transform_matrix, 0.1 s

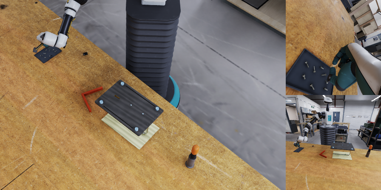R 104 -670 50, -26 8 -96, -69 -72 12, 1, tips 18 35 106, 18 59 108, 6 44 74, -10 40 66, -21 39 60. Base. Camera 1641 -130 1703, -58 4 -81, 0 100 5
matrix: 0.680 -0.687 -0.255 0.104 -0.694 -0.716 0.077 -0.670 -0.236 0.125 -0.964 0.050; gripper: 0.001; thumb: 0.018 0.035 0.106; index: 0.018 0.059 0.108; middle: 0.006 0.044 0.074; ring: -0.010 0.040 0.066; little: -0.021 0.039 0.060
base: 0.000 0.000 0.000

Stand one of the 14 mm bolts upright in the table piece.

matrix: 0.680 -0.687 -0.256 0.105 -0.694 -0.716 0.077 -0.669 -0.236 0.125 -0.964 0.050; middle: 0.006 0.044 0.075; little: -0.021 0.039 0.059
base: -0.007 -0.017 0.012
